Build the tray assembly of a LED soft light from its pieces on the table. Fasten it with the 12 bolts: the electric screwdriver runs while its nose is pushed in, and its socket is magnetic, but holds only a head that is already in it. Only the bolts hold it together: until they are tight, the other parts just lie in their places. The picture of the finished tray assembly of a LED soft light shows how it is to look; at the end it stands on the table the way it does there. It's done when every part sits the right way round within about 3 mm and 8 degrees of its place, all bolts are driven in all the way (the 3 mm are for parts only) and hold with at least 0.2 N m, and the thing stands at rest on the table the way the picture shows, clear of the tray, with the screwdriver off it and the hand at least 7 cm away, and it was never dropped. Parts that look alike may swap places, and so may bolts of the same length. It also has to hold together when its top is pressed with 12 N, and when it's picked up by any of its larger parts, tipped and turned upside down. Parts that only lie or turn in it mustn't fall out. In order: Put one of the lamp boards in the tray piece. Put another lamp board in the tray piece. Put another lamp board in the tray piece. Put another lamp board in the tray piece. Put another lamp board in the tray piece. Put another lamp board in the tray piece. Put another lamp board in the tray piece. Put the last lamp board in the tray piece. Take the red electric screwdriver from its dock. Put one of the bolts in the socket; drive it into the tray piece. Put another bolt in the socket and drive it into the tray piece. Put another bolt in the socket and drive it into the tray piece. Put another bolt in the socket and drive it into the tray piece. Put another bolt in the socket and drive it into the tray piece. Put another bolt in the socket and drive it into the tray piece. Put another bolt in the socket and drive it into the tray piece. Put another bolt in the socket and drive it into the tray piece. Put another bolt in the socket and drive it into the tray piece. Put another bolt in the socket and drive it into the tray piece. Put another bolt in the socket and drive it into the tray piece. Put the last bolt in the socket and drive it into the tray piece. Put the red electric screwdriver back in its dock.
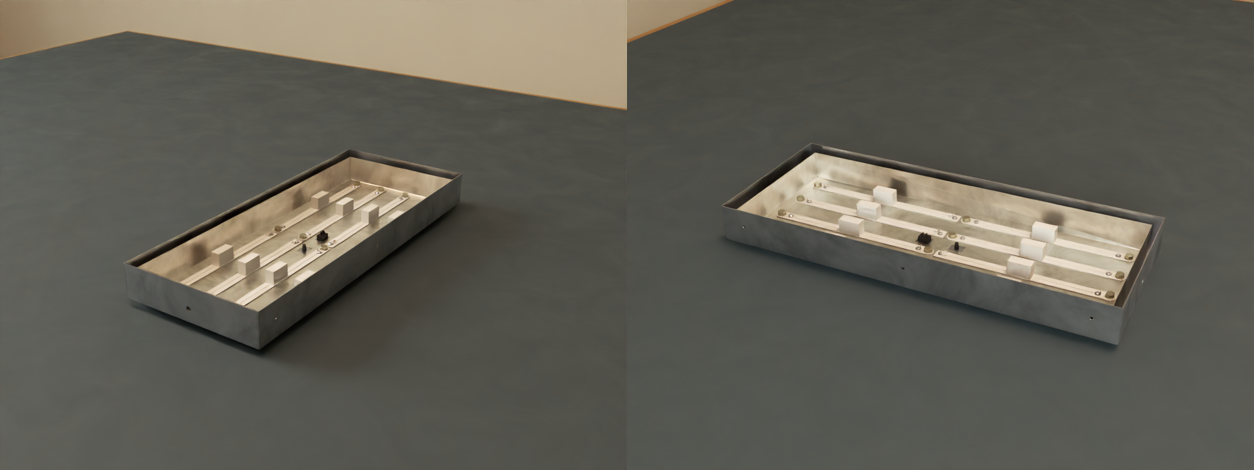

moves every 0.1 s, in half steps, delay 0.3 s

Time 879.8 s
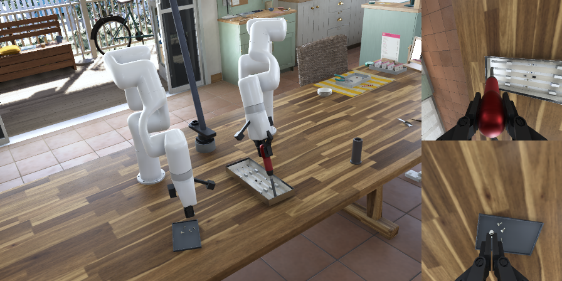C527 R467711531508600501526499403001e424588606 L539683574518592466454539580034e553589690

R582522561517494452500 L489456514498500499500
R583530552515492451500 L492460514
R572526543513494459500 L495476509
R557516534509496466500 L497490501
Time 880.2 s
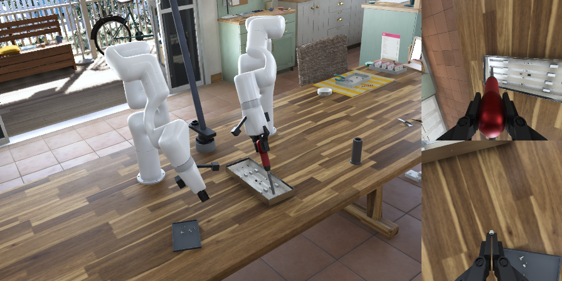C527 R483710550542590512527500404001e424587612 L537677578519592465454540580034e552588697

R538508525506496475500
R521504520504498486500
R511500509
R504502505501500498500
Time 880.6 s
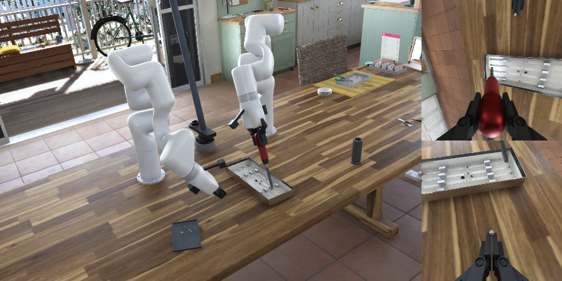C527 R497715559565573521531500405001e427589603 L536673580519592465454540579034e552588699

hold
hold
hold
hold
